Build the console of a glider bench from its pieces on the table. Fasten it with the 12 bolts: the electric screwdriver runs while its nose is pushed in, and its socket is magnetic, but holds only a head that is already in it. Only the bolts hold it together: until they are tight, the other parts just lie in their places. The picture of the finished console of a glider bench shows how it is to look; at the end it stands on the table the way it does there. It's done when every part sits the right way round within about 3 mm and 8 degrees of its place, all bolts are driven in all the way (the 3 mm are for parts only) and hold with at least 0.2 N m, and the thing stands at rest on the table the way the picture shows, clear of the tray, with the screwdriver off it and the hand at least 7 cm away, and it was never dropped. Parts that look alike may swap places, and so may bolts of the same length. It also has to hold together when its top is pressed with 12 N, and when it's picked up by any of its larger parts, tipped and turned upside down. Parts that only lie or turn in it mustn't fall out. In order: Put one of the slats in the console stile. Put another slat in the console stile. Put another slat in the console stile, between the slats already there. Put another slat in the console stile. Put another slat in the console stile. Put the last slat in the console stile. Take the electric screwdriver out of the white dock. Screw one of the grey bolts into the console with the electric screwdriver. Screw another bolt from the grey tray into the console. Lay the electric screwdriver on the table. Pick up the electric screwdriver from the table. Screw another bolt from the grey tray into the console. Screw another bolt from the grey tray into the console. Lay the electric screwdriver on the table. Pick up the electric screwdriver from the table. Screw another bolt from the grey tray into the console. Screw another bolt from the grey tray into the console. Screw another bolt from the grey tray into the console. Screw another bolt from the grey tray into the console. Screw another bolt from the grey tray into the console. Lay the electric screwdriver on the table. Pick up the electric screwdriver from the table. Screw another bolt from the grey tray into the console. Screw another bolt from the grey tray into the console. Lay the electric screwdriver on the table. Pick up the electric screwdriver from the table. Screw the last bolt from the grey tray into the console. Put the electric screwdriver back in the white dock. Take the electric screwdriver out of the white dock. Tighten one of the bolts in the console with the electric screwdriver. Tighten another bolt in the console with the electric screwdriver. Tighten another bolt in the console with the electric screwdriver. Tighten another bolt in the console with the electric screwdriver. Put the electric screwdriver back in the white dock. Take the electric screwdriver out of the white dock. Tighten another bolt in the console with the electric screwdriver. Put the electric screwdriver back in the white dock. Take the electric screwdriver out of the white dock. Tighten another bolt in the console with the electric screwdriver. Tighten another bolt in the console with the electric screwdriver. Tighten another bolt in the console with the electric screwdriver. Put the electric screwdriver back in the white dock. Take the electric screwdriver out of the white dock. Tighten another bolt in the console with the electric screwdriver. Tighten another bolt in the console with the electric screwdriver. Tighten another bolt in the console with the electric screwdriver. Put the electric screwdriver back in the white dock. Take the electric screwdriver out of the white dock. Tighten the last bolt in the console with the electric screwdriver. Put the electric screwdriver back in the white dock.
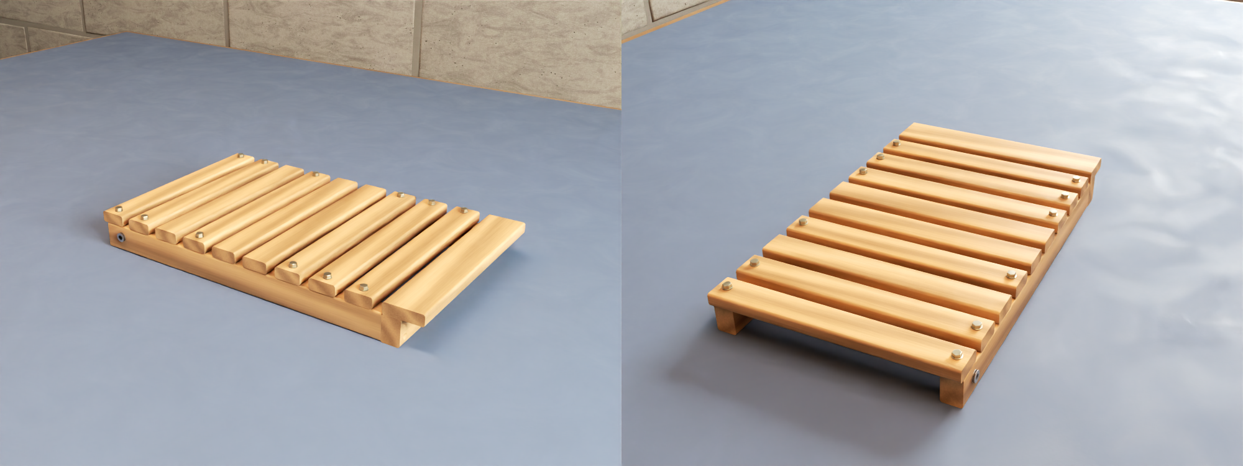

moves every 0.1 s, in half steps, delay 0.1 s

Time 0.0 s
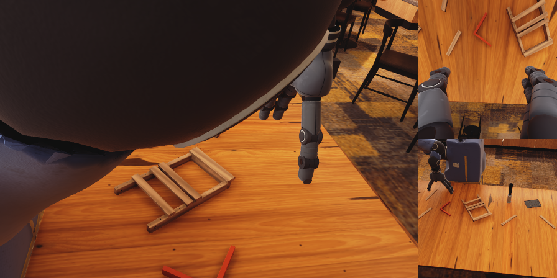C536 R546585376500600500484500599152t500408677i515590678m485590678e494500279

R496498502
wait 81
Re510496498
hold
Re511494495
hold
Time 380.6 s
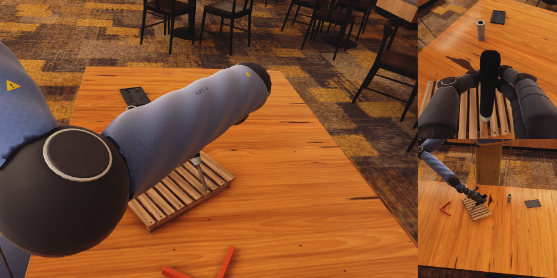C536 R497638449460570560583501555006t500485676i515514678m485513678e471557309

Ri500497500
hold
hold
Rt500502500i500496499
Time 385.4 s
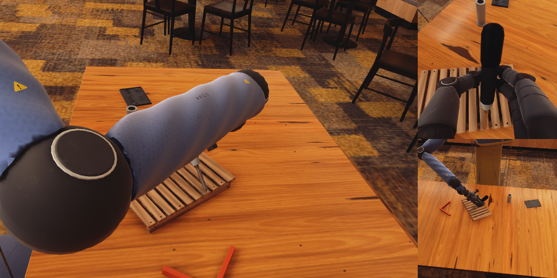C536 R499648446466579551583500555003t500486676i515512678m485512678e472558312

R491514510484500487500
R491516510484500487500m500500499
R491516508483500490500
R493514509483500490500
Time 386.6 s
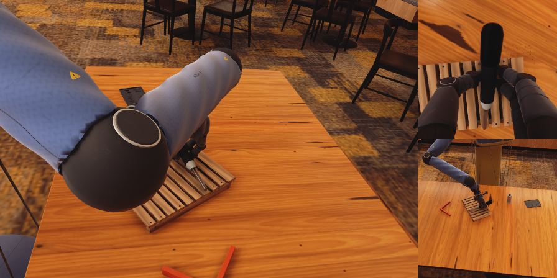C536 R497659450483595525583500555005t500485676i515513678m485512678e479562327

hold
hold
hold
hold
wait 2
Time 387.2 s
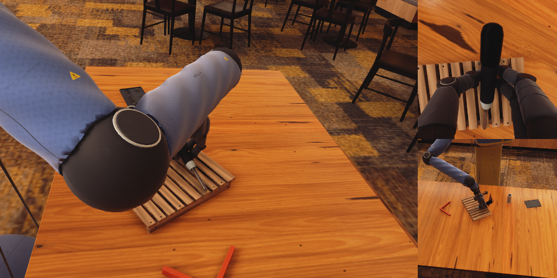C536 R496659451483595525583500555005t500485676i515513678m485512678e479562327

R496492502493500494500e514486513
R495488504482500488500e532472534
R496486506476500484500e543464556
R495484504472500481500e544462568
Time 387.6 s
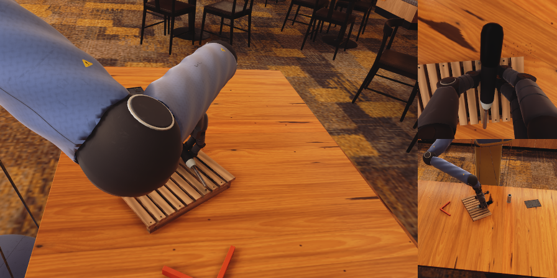C536 R496659451488598518583500555005t500485676i515513678m485512678e483559331

R497484503473500483500e542460567
R495486504479500485500e537460562
R496490502485500491500
hold
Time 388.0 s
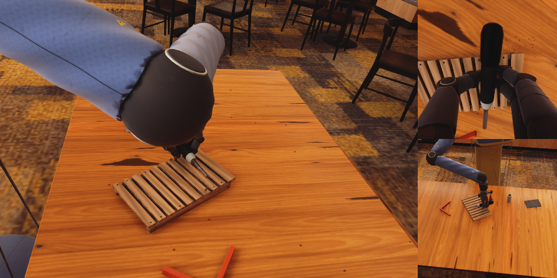C536 R496657451500600500584500555005t500485676i515513678m485512678e492550346

hold
hold
hold
hold
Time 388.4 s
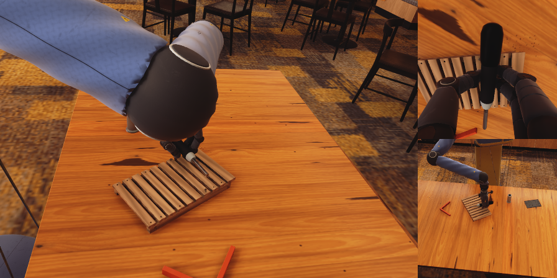C536 R496657451500600500584500555005t500485676i515513678m485512678e492550347

hold
hold
hold
hold
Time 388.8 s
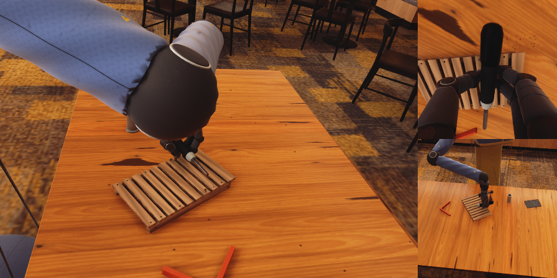C536 R496657451500600499584500555005t500485676i515513678m485512678e492550347

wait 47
Rt500503499
R498492501
R498482501e510474498
R498470501e517452499
R498460505t500502500m500499500e519446505
